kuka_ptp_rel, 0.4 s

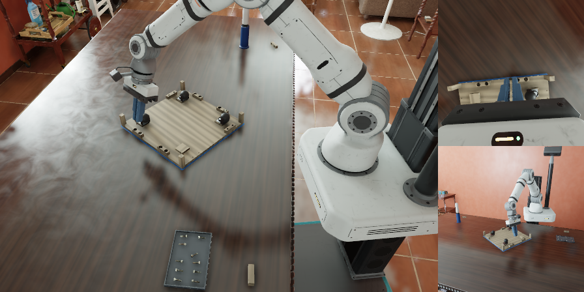R joints 27 43 87 24 45 -84, 653 -228 105, 23 21 -95, 65 -76 -1, 5. Torso joints 455. Base. Camera 486 645 776, -8 -73 -68, -99 10 0

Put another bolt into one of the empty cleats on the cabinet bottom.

PTP_REL {A1 2.41, A2 2.70, A3 -2.22, A4 4.90, A5 1.21, A6 -7.78}
GRIP(4.9)
